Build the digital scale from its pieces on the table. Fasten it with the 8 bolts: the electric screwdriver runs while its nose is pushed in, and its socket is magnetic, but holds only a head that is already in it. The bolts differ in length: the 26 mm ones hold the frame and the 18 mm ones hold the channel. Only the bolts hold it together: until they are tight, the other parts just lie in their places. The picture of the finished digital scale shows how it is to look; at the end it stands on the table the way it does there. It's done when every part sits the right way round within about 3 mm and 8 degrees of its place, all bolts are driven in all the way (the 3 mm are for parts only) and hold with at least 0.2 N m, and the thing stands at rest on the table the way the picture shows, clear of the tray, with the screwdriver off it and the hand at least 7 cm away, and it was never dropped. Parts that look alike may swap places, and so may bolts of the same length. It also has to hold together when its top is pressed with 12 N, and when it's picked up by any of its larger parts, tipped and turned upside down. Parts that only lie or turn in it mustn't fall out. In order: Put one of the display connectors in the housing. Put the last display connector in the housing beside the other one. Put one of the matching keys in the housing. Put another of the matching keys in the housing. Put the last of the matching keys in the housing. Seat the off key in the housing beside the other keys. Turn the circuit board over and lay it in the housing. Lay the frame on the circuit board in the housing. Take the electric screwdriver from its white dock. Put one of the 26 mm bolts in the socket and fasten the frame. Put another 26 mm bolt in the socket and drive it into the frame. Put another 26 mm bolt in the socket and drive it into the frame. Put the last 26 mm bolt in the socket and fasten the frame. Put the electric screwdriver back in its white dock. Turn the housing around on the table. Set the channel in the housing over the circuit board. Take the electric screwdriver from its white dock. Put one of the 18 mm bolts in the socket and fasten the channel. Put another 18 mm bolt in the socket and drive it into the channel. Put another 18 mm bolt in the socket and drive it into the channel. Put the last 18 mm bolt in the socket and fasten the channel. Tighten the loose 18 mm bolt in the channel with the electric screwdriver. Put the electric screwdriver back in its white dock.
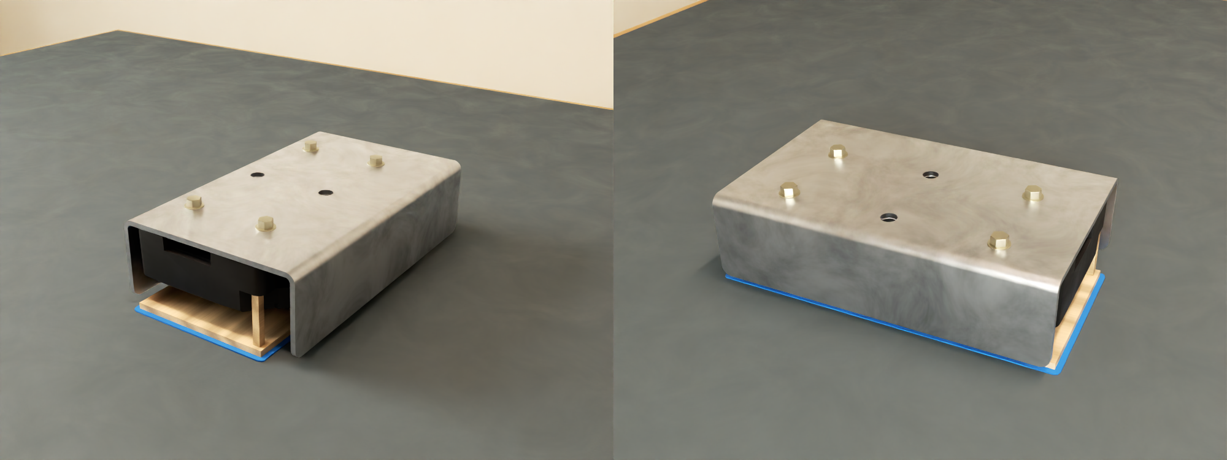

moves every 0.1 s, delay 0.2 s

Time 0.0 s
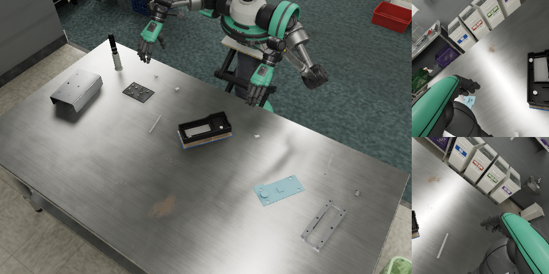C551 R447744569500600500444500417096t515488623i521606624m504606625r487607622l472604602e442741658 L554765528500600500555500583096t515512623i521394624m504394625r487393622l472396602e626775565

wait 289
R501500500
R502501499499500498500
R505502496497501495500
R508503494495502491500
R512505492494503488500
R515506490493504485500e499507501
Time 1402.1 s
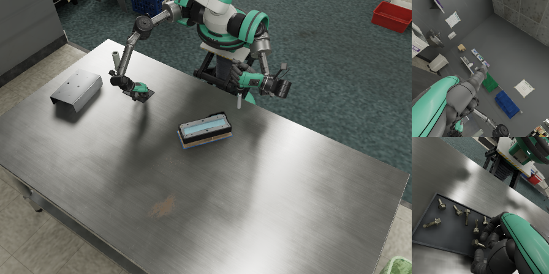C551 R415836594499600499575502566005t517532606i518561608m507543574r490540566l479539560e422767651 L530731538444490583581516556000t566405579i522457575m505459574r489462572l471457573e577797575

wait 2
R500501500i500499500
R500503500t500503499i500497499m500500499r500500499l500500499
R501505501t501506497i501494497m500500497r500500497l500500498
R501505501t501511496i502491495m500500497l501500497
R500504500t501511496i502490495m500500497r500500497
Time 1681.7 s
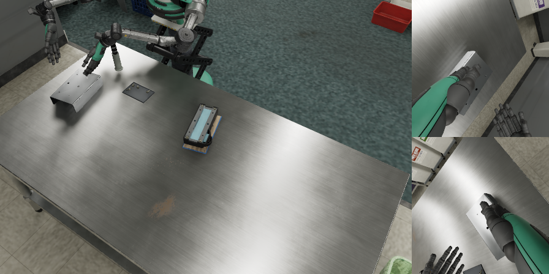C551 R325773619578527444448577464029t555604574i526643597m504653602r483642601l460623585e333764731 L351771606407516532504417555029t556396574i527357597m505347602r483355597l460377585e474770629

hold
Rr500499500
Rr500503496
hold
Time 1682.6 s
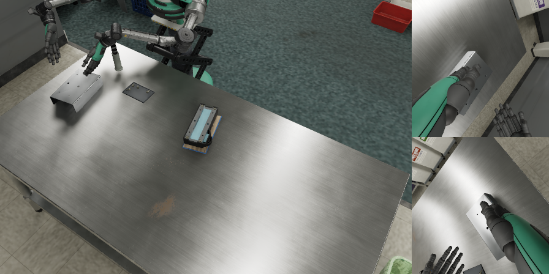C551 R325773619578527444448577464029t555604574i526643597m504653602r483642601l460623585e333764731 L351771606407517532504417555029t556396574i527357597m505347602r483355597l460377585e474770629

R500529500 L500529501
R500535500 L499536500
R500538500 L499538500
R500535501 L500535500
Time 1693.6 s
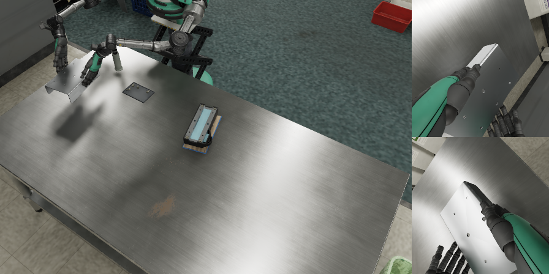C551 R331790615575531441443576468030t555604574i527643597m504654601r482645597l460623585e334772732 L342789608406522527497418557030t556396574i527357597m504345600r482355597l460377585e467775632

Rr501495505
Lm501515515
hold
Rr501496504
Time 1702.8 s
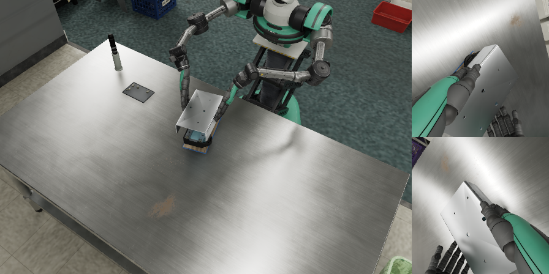C551 R495788549580530448447576463030t555604574i527644596m504654601r483645597l460623585e492770665 L507786542405524519491418557029t556396574i527357597m504347602r482355597l460377585e630774571

hold
Ri500495505 Li501500500
Ri500496505
Ri500496504 Lm502527522
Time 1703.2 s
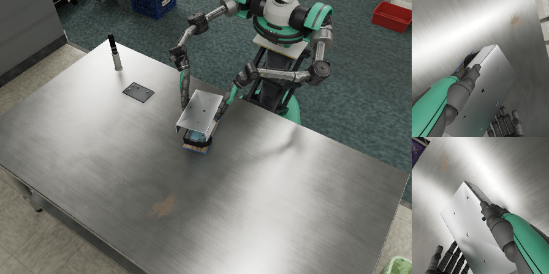C551 R495788549580530448447576463030t555604574i527644597m504654602r483645597l460623585e492770665 L506786542405524519491418557030t556396574i527356597m504346602r482355597l460377585e630774571

Ri500495505 Li500501500
Ri499491508
Ri499496503m503479518 Li499500499r501503503
Ri499497502 Li499501501
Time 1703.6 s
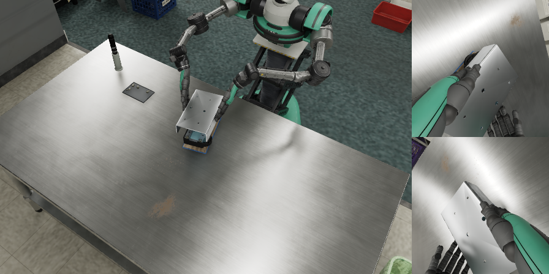C551 R495788549580530448447576463029t555604574i527643598m505653602r483644598l460623585e492770665 L506786542405524519491418557030t556396574i527356596m504346601r482355597l460377585e630774571

Ri499497501
Lr501503504
Ri500497501m502480516r499498502 Li500502502m503529523r501503504
Rr499498502 Li500502502
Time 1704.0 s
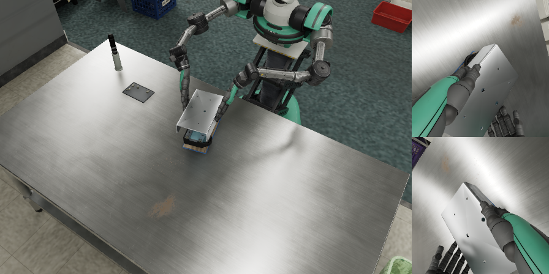C551 R495788549580530448447576462029t555604574i527643598m505653603r483644598l460623585e492770665 L507786542405524519491418557030t556396574i527356596m504346601r482355597l460377585e629774571

Ri500499500m502480517 Li500502503
Ri500499500r500498503 Li499502503
Ri501500500 Li499502502m502529522
Ri500496505 Li499501501r500503503
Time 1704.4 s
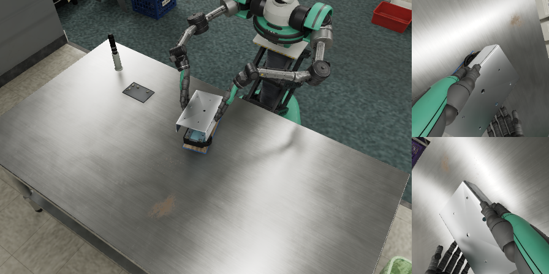C551 R495788549580530448447576463030t555604574i526643595m504654601r482645597l460623585e492770665 L506786542405524519491418557029t556396574i527357597m505346602r483355597l460377585e629774571

Ri500496506r500498503 Lr500503503
Ri500495506m503478520r500498502 Lm501527521
Ri500495506
Ri500495506m503477520r500497503 Li500499500m501527520
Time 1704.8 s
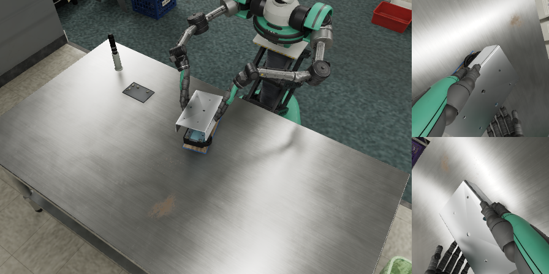C551 R495788549580530448447576463030t555604574i526644595m504655600r482646596l460623585e492770665 L506786542405524519491418557029t556396574i526358598m505347603r483356598l460377585e630774571

Ri500495507 Lr500502502
Ri501496505r501496504 Lm501526520
Ri500495506 Li501499499
Ri500494506m502477520r500496504 Lr500502502
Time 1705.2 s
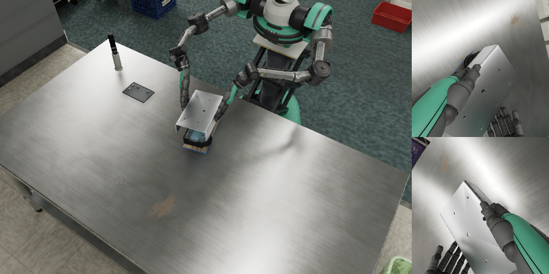C551 R495788549580530448447576463030t555604574i527644596m504654601r482646597l460623585e492770665 L506786542405524519491418557029t556396574i526356597m504347602r483356598l460377585e630774571

Li501499498
Rm502477519r500496504
Rm502477519r500496504 Lr500502502
Ri500495506r500496505 Li500500499m502526521
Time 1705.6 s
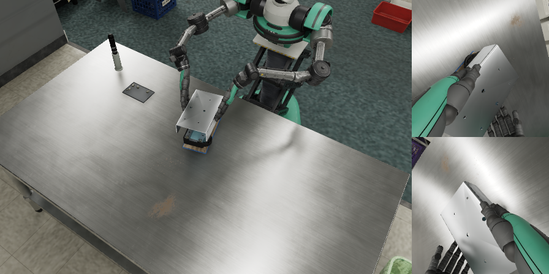C551 R494788549580530448447576463029t555604574i527643597m505653602r482644597l460623585e492770665 L507786542405524519491418557030t556396574i527356597m504347602r482356598l460377585e630774571

Rr500496505 Lr500502503
Ri500496505m502478518r500497504
Rr500498503 Li500499498r500502503
Ri500496504 Lr500502502
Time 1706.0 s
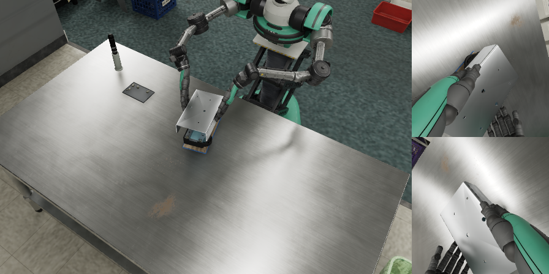C551 R494788549580530448447576463029t555604574i527643598m504653603r482644599l460623585e492770665 L507786542405524519491418557029t556396574i527357597m504346602r482355597l460377585e630774571

Ri499495505r500498502 Lr500501501
Ri500497504r500497503 Li500499498m503527522
Ri500496504r500498502 Li500499497r500502502
Ri500497503m502479517 Li500499497r500503503
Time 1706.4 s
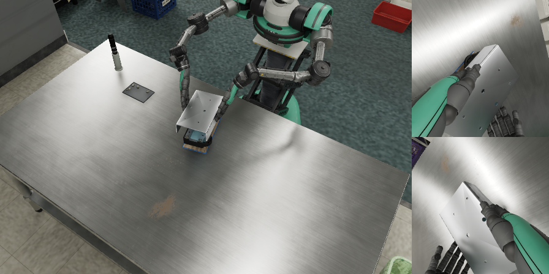C551 R494788549580530448447576463029t555604574i526643598m504653603r482644599l460623585e492770665 L507786542405524519491418557030t556396574i527357597m504346601r482355597l460377585e630774571

Ri500495505r501499500 Li499499497
Ri500497503 Li499498495
Rm503480516r501499500 Li500497494m502528522
Rr501499499 Li500497494
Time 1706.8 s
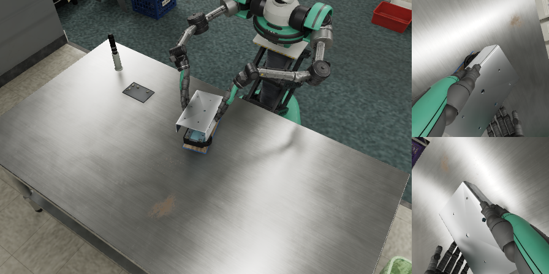C551 R494788549580530448447576463029t555604574i526643598m504652603r482643600l460623585e492770665 L507786542405524519491419557030t556396574i526356597m505346601r482355597l460377585e630774571

Ri500497503 Li501495492r500503504
Ri500497503m502480517r501500498 Li500498497m501528522
Rr500498500 Li500500499
hold
Rr500498501 Lm502528522r500502502
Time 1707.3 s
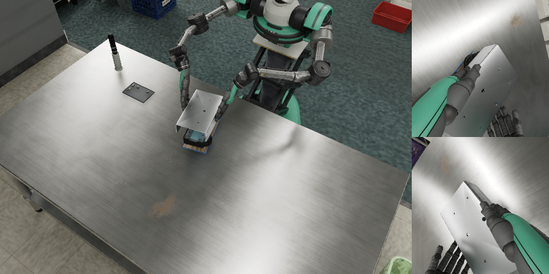C551 R495788549580530448447576463030t555604574i527644596m505654601r483645596l460623585e492770665 L506786543405524519491418557031t556396574i527355595m504346602r482355597l460377585e629774571

Rr500499500 Li500500499
Rr500499502
Ri500496505 Li501499499r500503503
hold
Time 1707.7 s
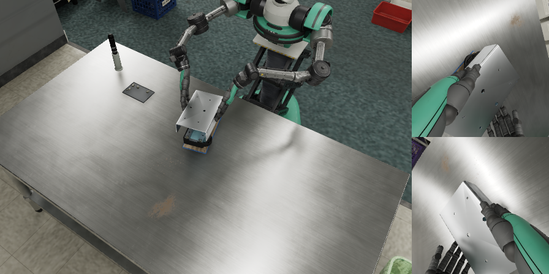C551 R495788549580530448447576463030t555604574i527644596m504654601r483644595l460623585e492770665 L506786542405524519491418557030t556396574i526357597m504346602r482355597l460377585e629774571

Rm502478519
Ri500495505r500498503 Li500498497
Li500499498m502528521
Ri500495505
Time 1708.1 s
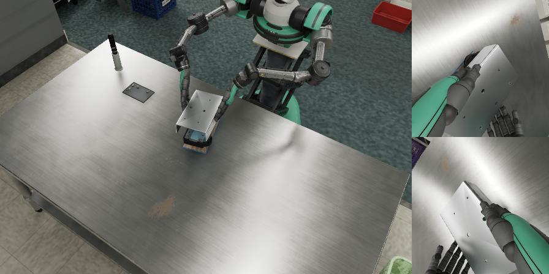C551 R495788549580530448447576463030t555604574i527644596m504654601r483645596l460623585e492770665 L506786543405524519491418557030t556396574i527356596m504346602r482355597l460377585e629774571

Ri500495506m502478519r500497505
Rr499498503 Li500499499m502527521
Rm502478520r499497504
Rr499498503
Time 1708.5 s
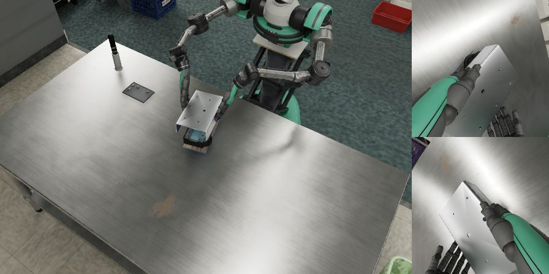C551 R495788549580530448447576463030t555604574i527644596m505654601r483645597l460623585e492770665 L506786542405524519491418557029t556396574i527357597m504347602r482356598l460377585e630774571

Rm502477519 Li500498497
Rr500499502 Lr501502502
Rr500495505 Li500499498
Rm502478519r500494506
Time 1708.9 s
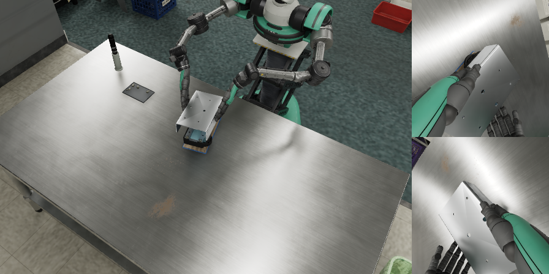C551 R495788549580530448447576463030t555604574i527644597m504654602r482645597l460623585e492770665 L507786542405524519491418557030t556396574i527356596m504347602r482355598l460377585e630774571

Rr500499501 Li500501500
Li500504504m501526521r500502503
Ri500496503m502479517r500500499 Li500500499r500503503
Rm502480517r501500499 Li500499498r500502503
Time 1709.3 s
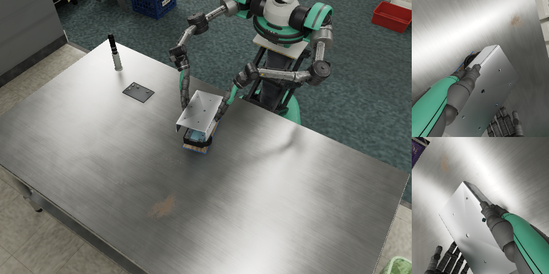C551 R494788549580530448447576463029t555604574i526643598m504652603r482643600l460623585e492770665 L507786542405524519490419557029t556396574i527357598m505347602r483355597l460377585e630774571

Ri501496504r501500499 Li500499497
Ri501495505r501500498 Li500499497m501525521
Rm502480517r501500498 Li500499497r499501501
Rr501500498 Li500499497
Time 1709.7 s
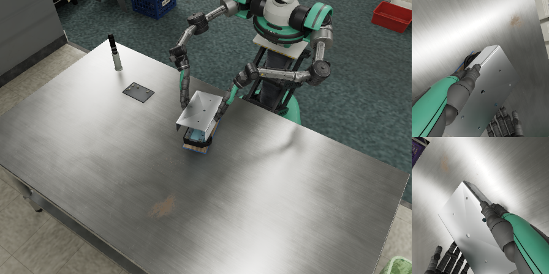C551 R494788549580530448447576463029t555604574i526643597m504653603r482644599l460623585e492770665 L507786542405524518491419557029t556396574i527357598m505347602r483355597l460377585e630774571

Rm502480516r501500497 Li500500497m501525521
Rr501501496 Li501499496m501526521r500502502
Rr500499498
Rm501480517r499503495 Li501500499m501527522r500503503
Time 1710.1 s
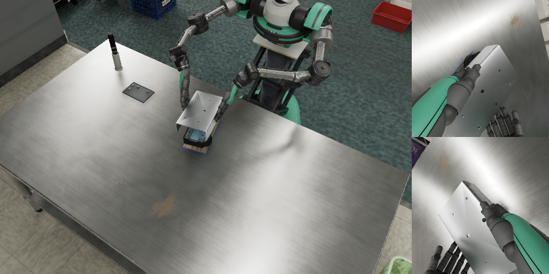C551 R495788549580530448447576463029t555604574i527642597m505653602r483645597l460623585e492770665 L506786542405524519491418557030t556396574i526356596m504345601r482354596l460377585e630774571

Ri500495506r499501500 Li500501502m502526522r500504504
Rr500501500 Li499502504
Ri500495506r500500502 Lm503527522r501503504
Ri500496505r500498504 Lm503526522r501503504
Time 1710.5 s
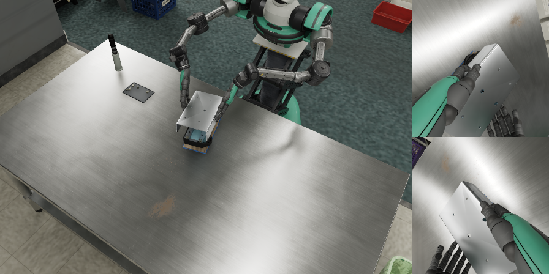C551 R495787549580530448447576462030t555604574i527643597m505654601r482646594l460623585e492770665 L506786543405524519491418557030t556396574i527356595m503346601r482355597l460377585e629774571

Rr500498503 Li500501502m503527521
Ri499496505
Ri499497504 Lm503527521r501503503
Lm503527521r501503503
